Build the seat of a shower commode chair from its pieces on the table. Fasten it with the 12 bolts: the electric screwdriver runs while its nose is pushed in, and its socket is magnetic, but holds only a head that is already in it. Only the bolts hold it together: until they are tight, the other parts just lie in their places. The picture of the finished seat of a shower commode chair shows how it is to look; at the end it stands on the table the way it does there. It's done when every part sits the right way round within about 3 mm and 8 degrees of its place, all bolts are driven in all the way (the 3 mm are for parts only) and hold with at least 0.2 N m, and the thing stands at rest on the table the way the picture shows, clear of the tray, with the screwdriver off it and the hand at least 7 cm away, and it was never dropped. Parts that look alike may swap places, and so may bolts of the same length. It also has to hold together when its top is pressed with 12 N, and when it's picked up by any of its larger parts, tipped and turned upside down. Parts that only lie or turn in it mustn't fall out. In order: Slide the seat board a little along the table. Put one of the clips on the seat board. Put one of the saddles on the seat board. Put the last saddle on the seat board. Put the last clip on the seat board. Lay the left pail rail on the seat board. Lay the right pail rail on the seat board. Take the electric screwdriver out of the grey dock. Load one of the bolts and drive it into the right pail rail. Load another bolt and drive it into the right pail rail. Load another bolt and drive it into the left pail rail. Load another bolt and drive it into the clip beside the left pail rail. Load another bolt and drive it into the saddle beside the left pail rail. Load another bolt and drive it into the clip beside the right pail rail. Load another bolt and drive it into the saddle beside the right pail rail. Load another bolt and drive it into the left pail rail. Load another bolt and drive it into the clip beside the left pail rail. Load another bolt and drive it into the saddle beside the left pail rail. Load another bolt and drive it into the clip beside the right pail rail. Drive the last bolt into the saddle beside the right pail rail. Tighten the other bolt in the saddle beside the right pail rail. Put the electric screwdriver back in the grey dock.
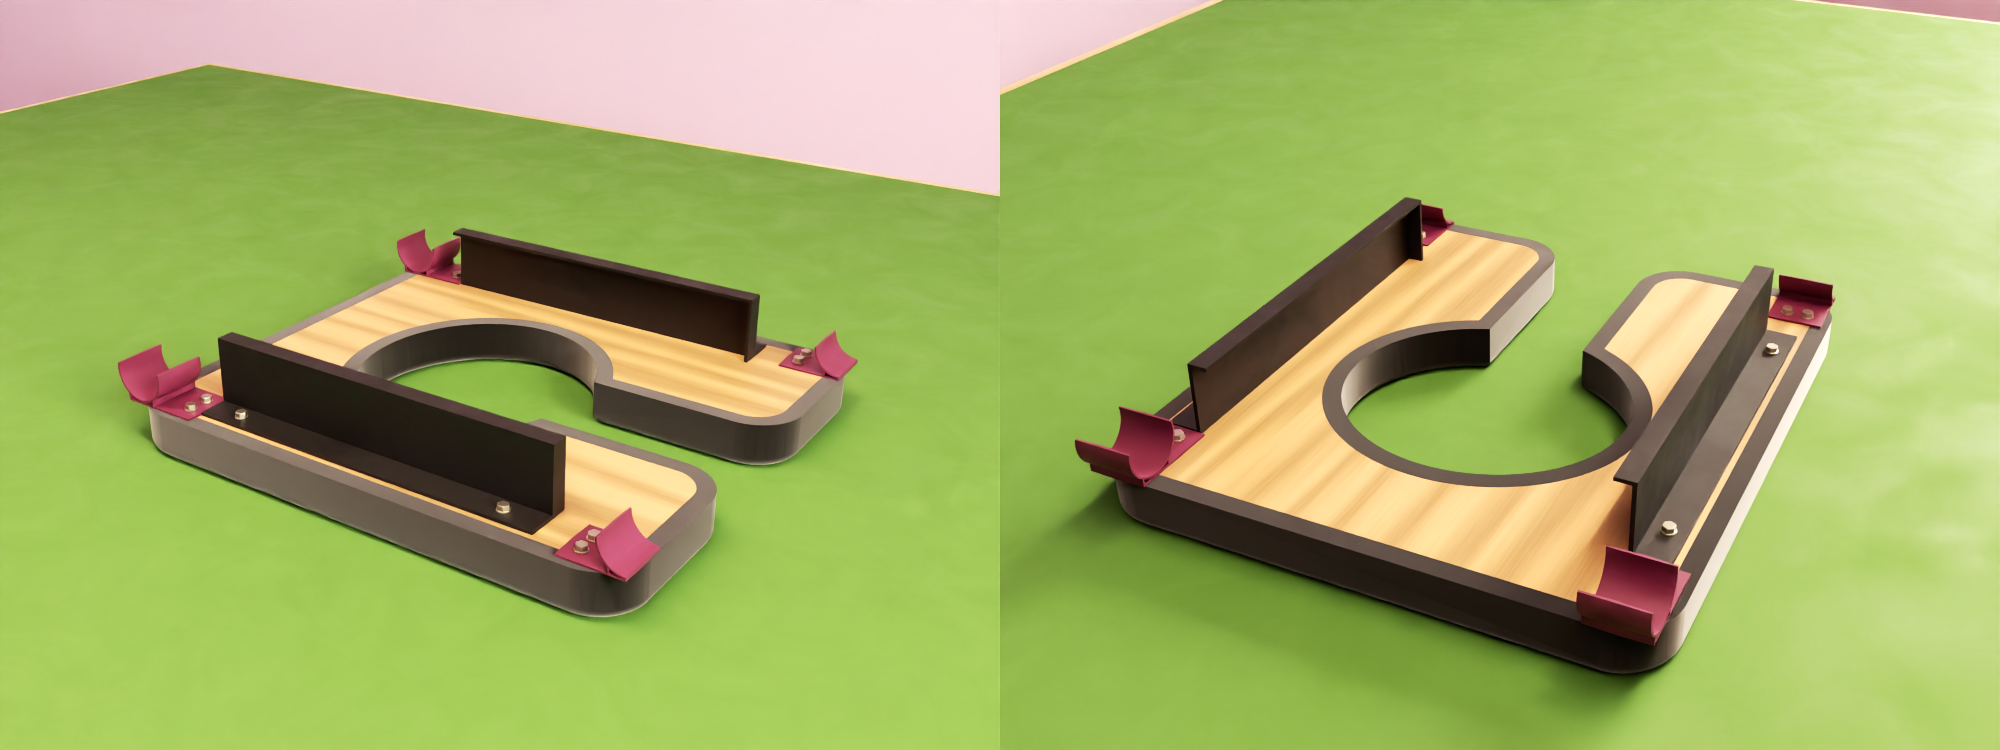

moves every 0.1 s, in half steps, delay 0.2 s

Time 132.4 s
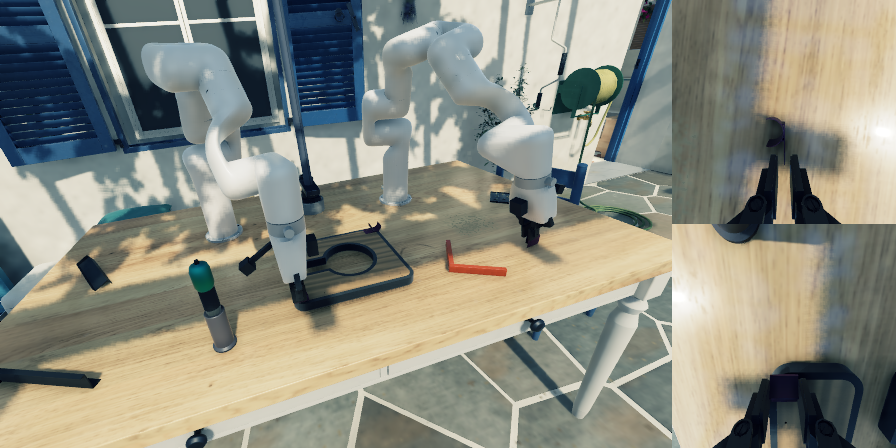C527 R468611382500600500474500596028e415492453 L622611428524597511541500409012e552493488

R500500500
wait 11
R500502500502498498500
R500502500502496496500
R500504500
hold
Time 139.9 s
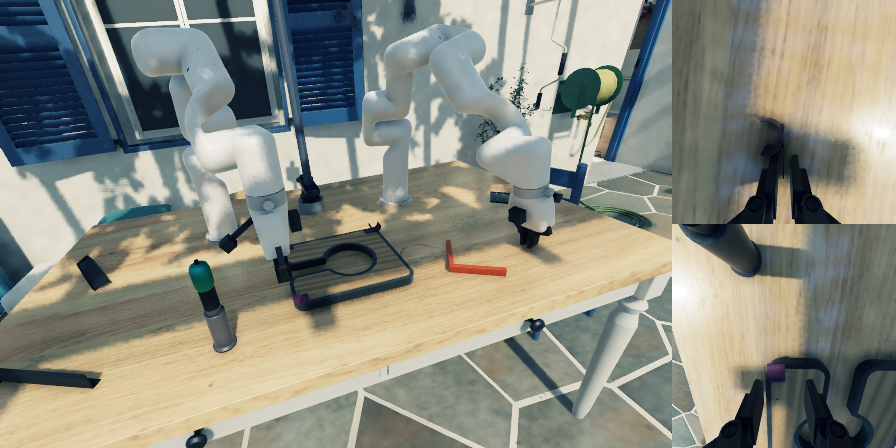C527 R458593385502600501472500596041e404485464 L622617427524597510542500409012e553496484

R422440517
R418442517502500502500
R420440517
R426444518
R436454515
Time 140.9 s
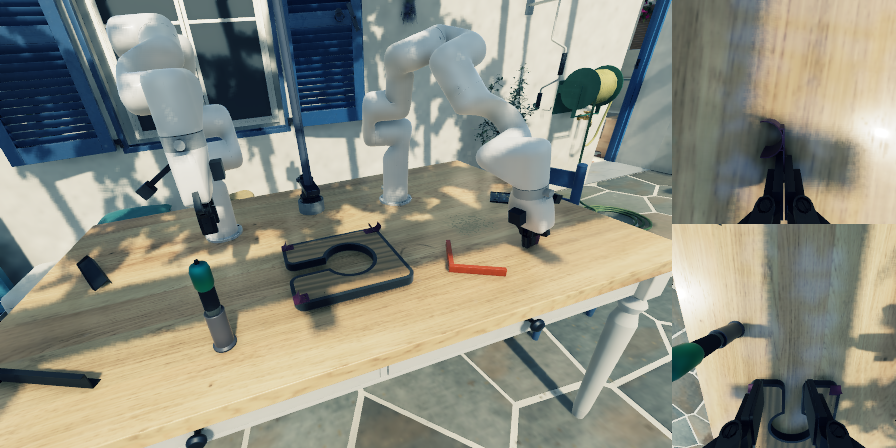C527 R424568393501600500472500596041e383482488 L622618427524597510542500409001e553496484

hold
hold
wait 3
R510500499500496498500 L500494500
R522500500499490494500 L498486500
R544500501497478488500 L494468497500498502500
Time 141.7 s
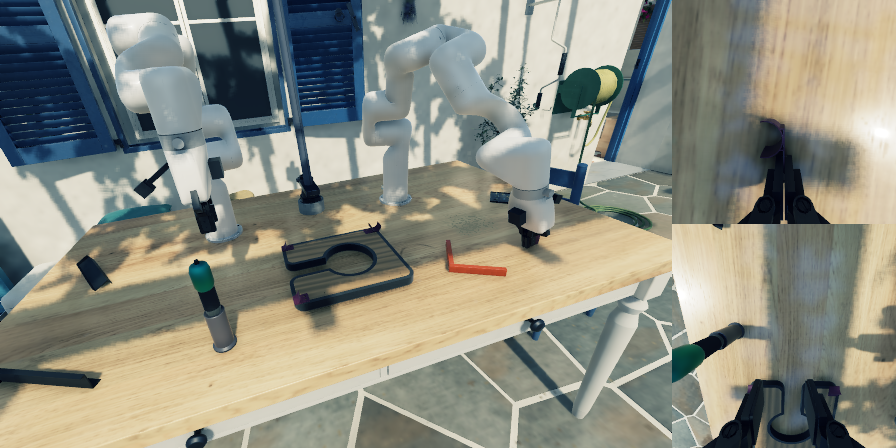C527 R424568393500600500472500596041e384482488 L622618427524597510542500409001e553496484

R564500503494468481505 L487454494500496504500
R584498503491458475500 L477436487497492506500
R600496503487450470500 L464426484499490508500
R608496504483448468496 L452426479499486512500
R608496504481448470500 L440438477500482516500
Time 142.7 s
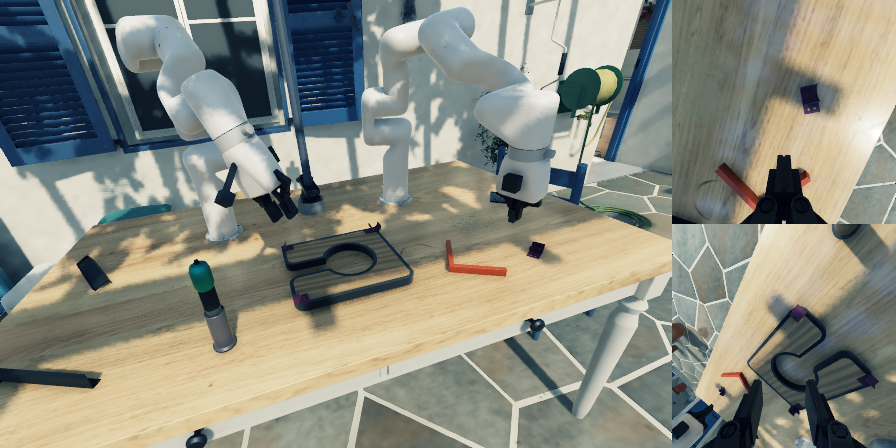C527 R473567395547588493421545541043e387481481 L597591417501599510562507422000e550488498

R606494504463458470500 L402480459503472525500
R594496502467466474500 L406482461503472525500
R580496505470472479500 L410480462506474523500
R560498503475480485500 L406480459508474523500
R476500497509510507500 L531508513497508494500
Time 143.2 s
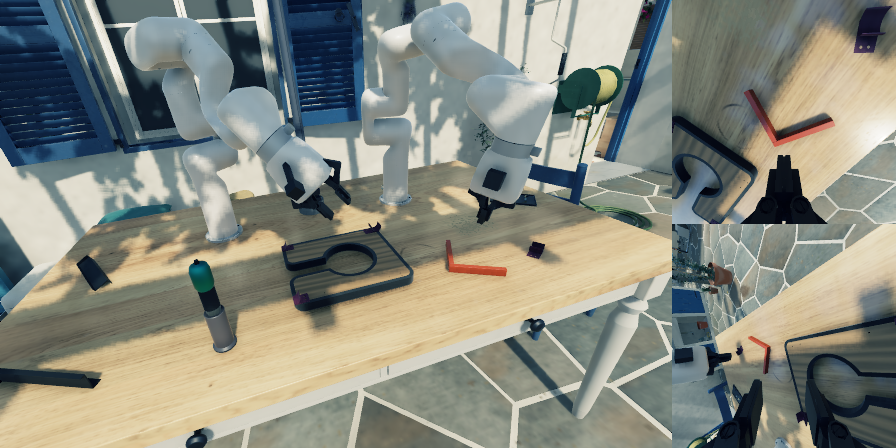C527 R498566396568573490427568498043e398482474 L574586408480597510576522439000e548490494

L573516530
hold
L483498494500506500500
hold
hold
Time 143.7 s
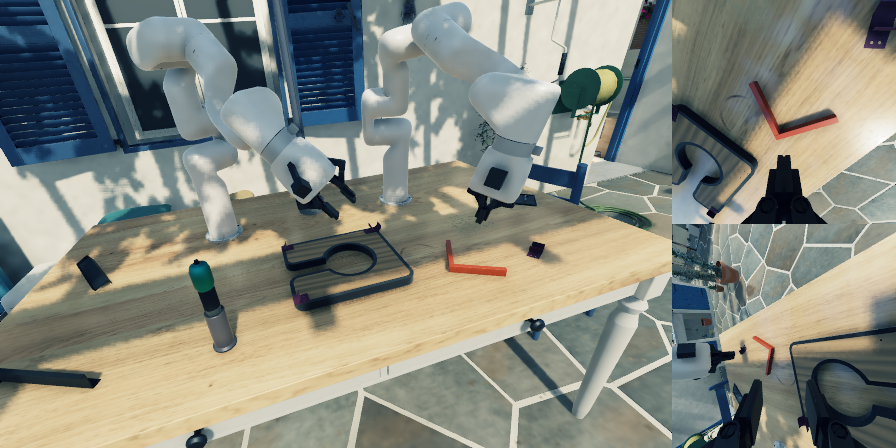C527 R497566396567574491426567500043e396482475 L574586408480597510575522437000e548490495

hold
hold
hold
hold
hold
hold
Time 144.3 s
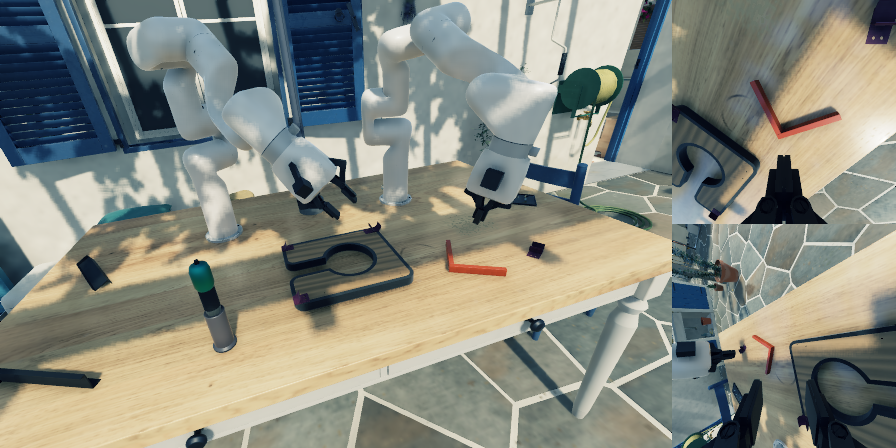C527 R497566395567574490426567501043e396482475 L576586409481598510575521437000e549490495

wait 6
L500500500500500500540
L500500500500500500540
L500500500500500500540
L500500500500500500540
hold
hold
hold
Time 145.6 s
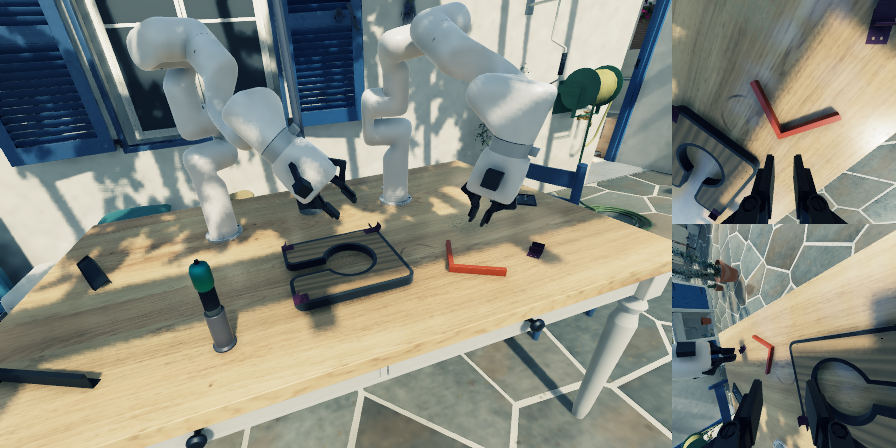C527 R497566395567574490426567501043e396482475 L576586409481598510575521437033e549490495

hold
hold
hold
L500498500
hold
hold
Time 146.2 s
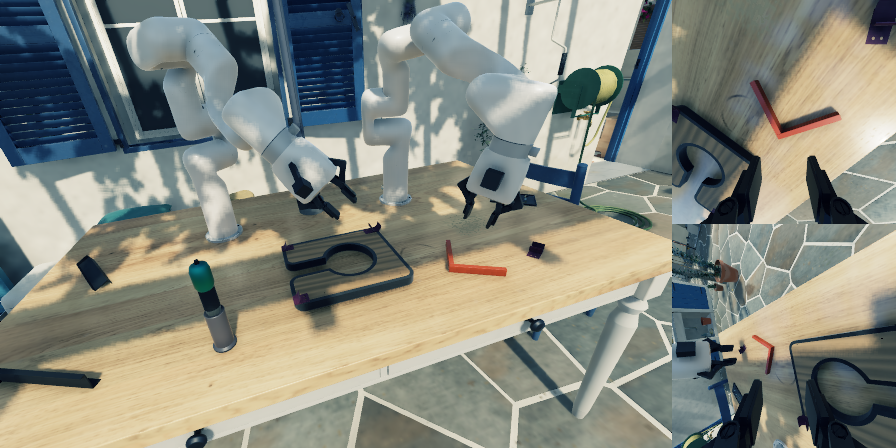C527 R497566395567574490426567501043e396482475 L576586409481598511575521437046e549490495

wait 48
R496500500 L502500500
R486500500504502500500 L512500503498500500500
R470500499508506501500 L525502507498500498500
R448504498514512502500 L547506513496502496500
R428508496518516502467 L563512517495502493503
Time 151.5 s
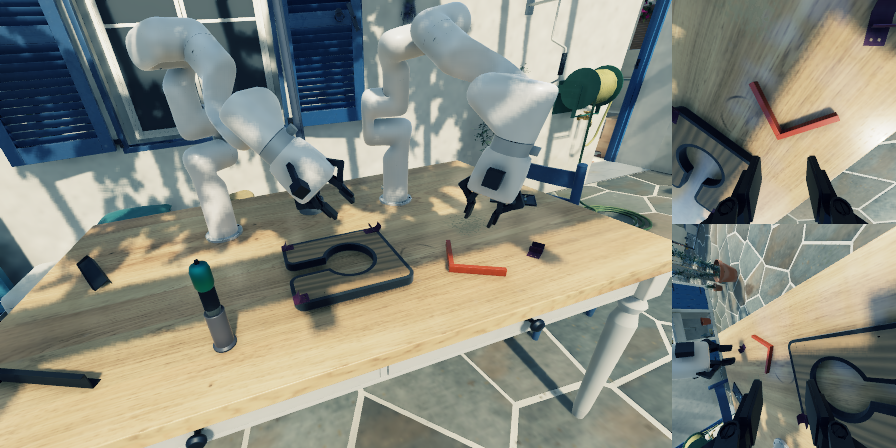C527 R492566395566575491425566505043e394482476 L579586409482598509575520437046e549489495

R408510496522520502500 L580520523495502491500
R398512497526522503500 L586528524493504491500
R390516498528524505500 L590538526495504489496
R394518498528522505500 L588540524493502489500
R390518498527524507500 L586544522493504489500
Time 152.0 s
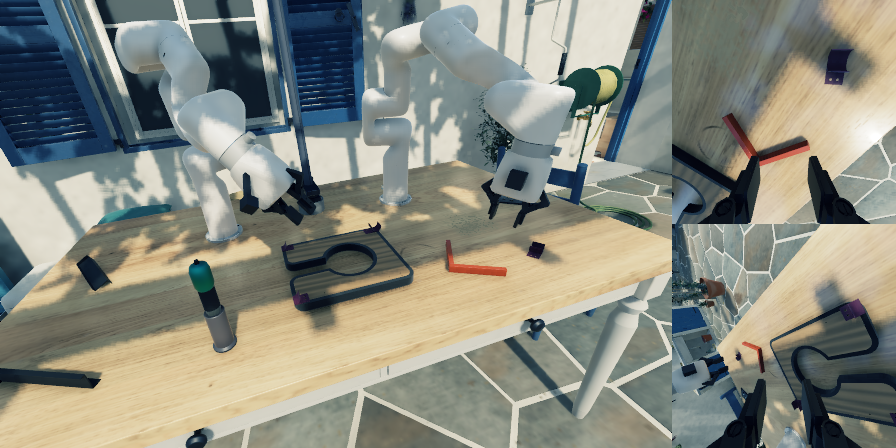C527 R469569395563578494427561531027e383482482 L599592415489599506574512434049e552490494

R393518502527522507500 L586548526495502491500
R393518500525524507500 L574550520495504491500
R393520502525524507500 L564552517495502491500
R395518504525524507500 L547548511495502493500
R391518506527526509500 L531542508
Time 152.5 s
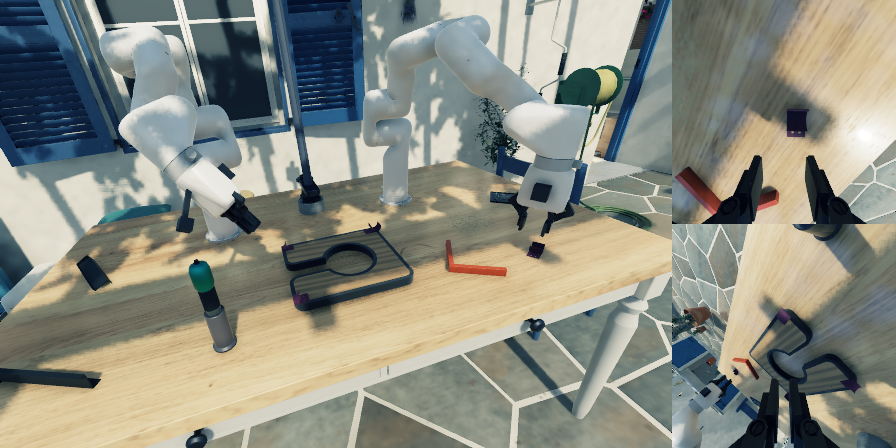C527 R440574395558581500435547560010e378483489 L620605420497600501573503432043e557494488

R391520506527526509500 L516530504
R391522506525526509500 L504518502
R394520508523524509500 L502506500498500498500
R392520512525526511500
R392518514525526511500e503498490
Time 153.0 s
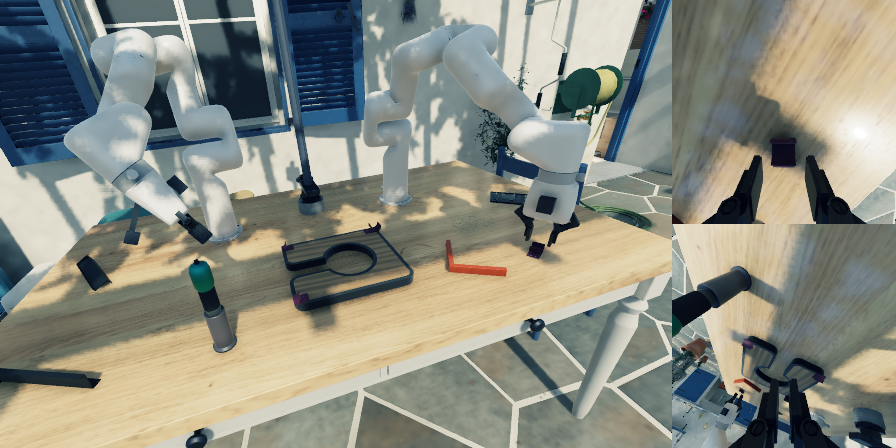C527 R411579397553585505450526583010e378483491 L625612422499600499572500431043e559497485

R390520516525526511500
R394520516523526511500
R391522518523528511500
R391522520523528513500
R397520525523526513500
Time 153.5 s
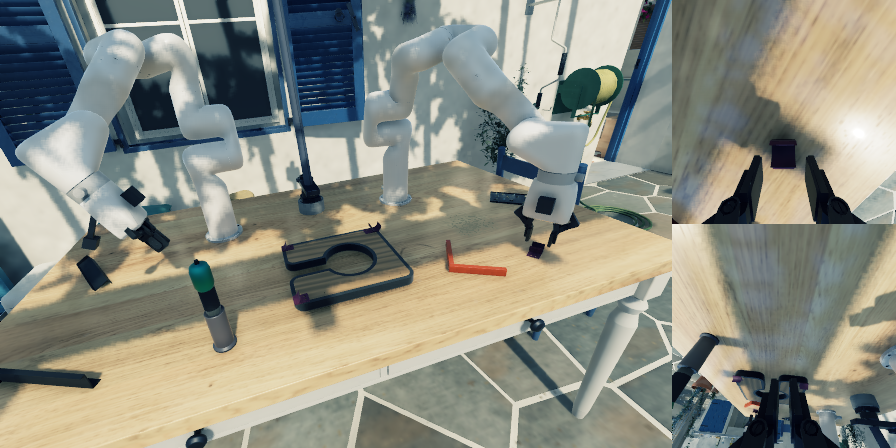C527 R382584402548587511472503596010e380482487 L625612422499600499572500431043e559497485

R394518527521528512500
R398518527521526512500
R398520531521526512500
R394520530521528514500
R396518533519528514500
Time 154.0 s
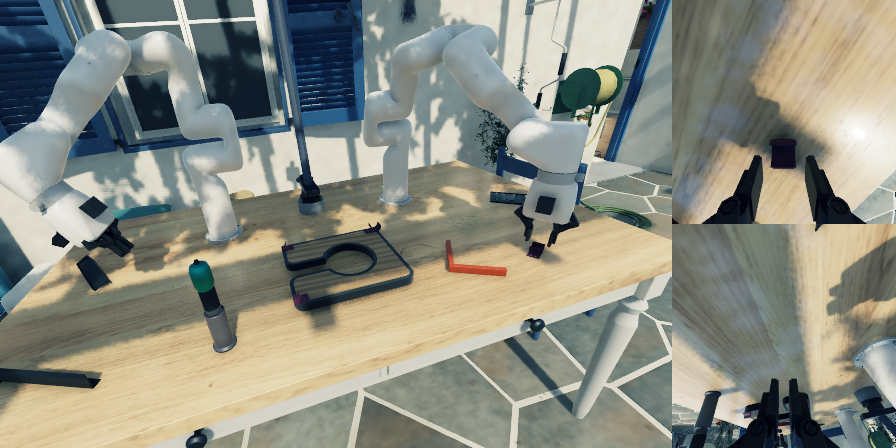C527 R354590409542589517498482598010e382482476 L625612422499600499572500431043e559497485

R400518533519526514500
R400518535519528514500
R399518537519528514500
R401518539519526514500
R397520541518528516500
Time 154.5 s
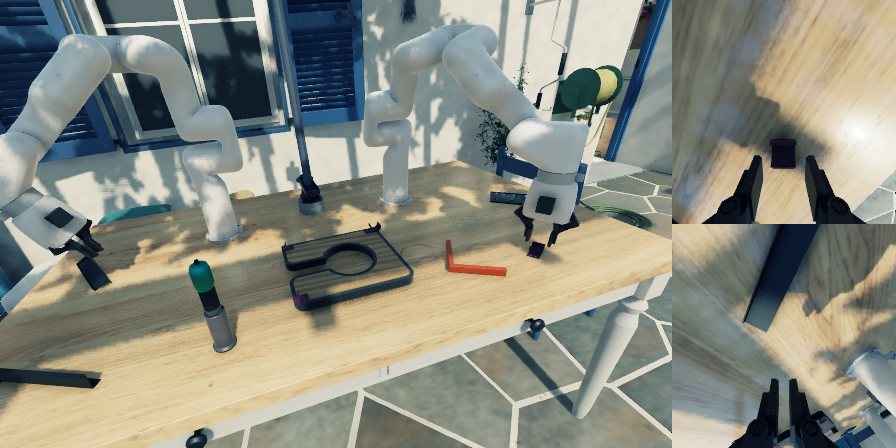C527 R327594419536591523527467591010e381486459 L625612422499600499572500431043e559497485

R399524537516528516500
R403528536514526516500
R416540533513524513500
R428546530511520513500
R449546525509514509500
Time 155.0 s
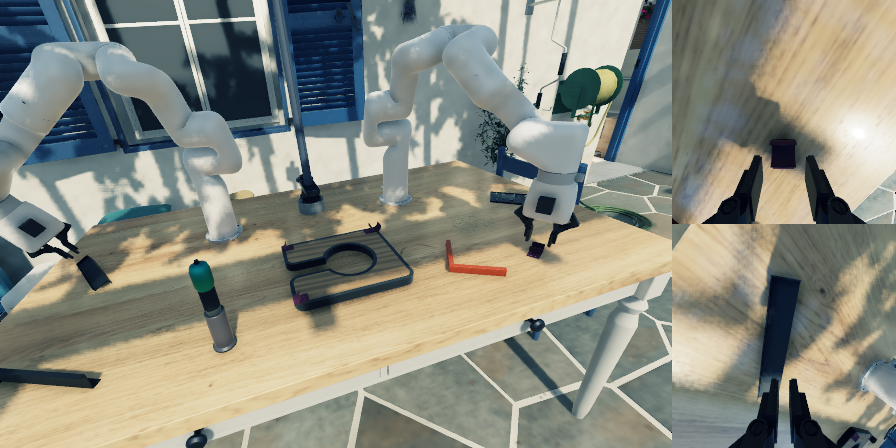C527 R299603430530591528555459573010e372496441 L625612422499600499572500431043e559497485

R464542514505510507500
R483532508
R492520503502502504500
hold
hold
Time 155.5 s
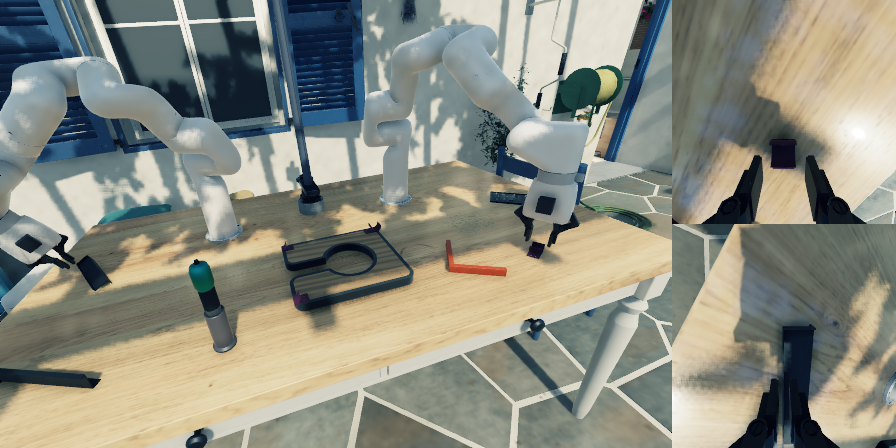C527 R292612433528591530561459568010e366504434 L625612422499600499572500431043e559497485

hold
R500500500
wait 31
L498502500
L498506500
L500514500
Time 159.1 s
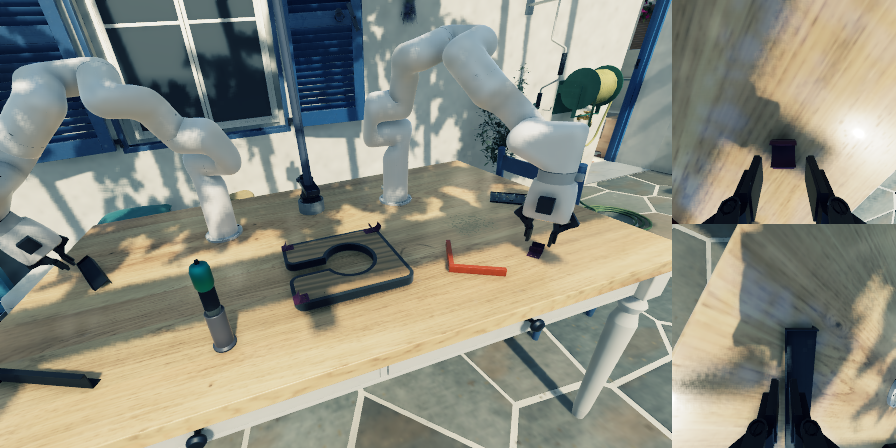C527 R292612433528591530561459568010e367504434 L625612422499600499573500431043e559497485

L500522502502500498500
L500524502
L498522500
L502518500
L500510500
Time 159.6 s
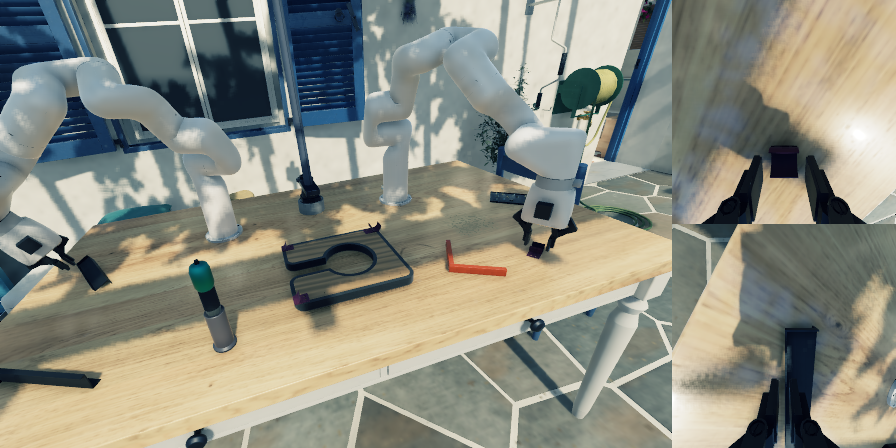C527 R292612433528591530561459568010e367504434 L624616422500600500572500431043e560499482

hold
L500502500
L500500498500498500460
L500500500500498500460
L500500500500500500460
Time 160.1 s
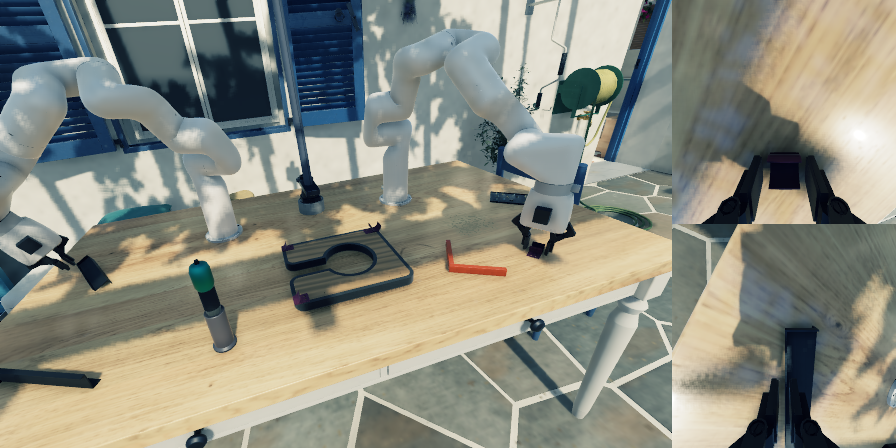C527 R292612433528591530561459568010e367504434 L624618422500600500573500431043e560500481

hold
L500500500500500500463
hold
hold
hold
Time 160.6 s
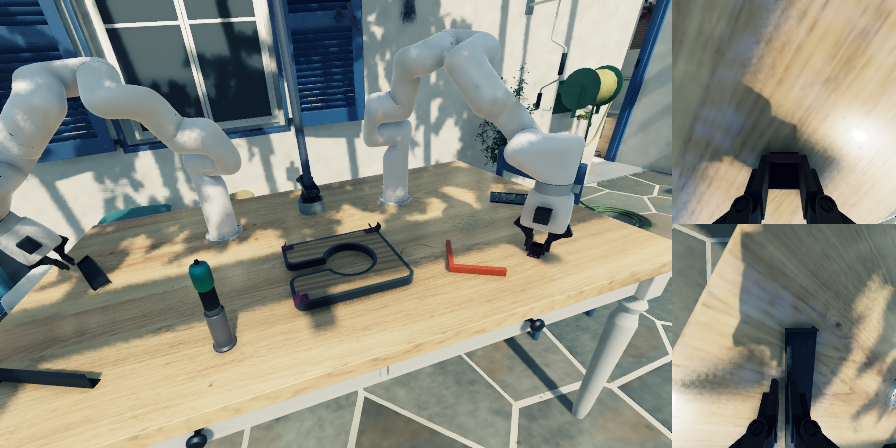C527 R292612433528591530561459568010e367504434 L624619422500600500573500432029e560499481

hold
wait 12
L500498500
L500492500
L498482500
L490466499500502500500
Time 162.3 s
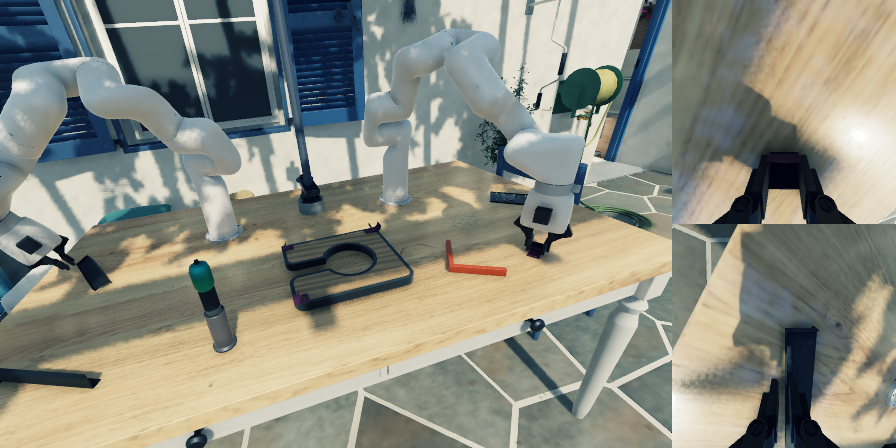C527 R292612433528591530561459568010e367504434 L624618422500600500573500432029e560499482

L480450496500504500500
L465440490500506500500
L449438488502510500500
L430446482502514500500
L418460481500514500500
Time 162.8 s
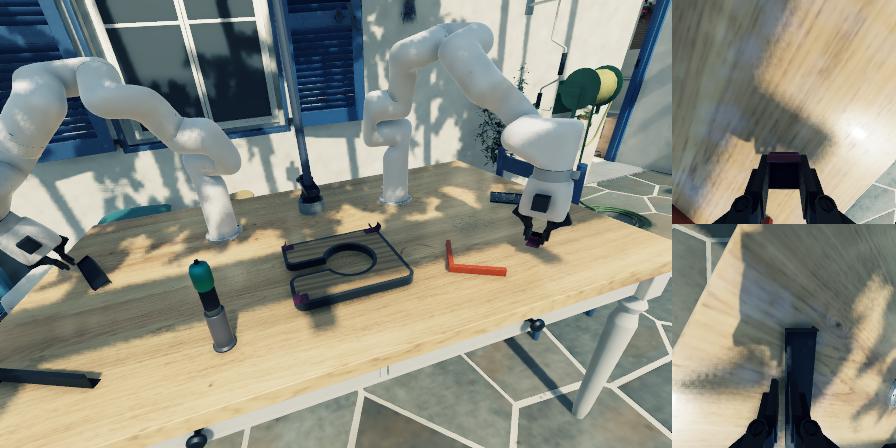C527 R292612433528591530561459568010e367504434 L619607421500600500571500429029e556493490

L405482481502516500500
L400490477500516500500
L398500477502518500500
L398500477500518500500
L394498472500518502500
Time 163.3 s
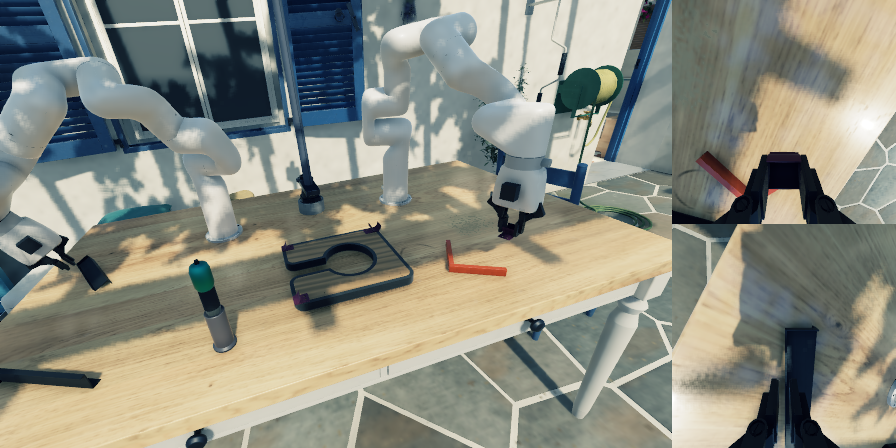C527 R292612433528591530561459568010e367504434 L593599415501600500559500419029e550488498

L396500474500518502500
L402502477500518500500
L400500477500518500500
L398502477500518500500
L400504475500518500500
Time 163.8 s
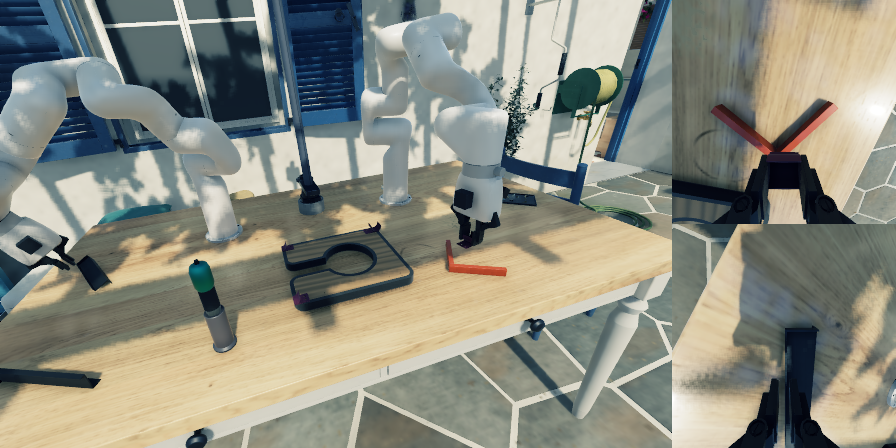C527 R292612433528591530561459568010e367504434 L568599409500600500545500411029e545488499

L404510477500516500500
L408516478500516502500e468512480
L423528483500514502500
L441534485498510500500
L461536490498506500500
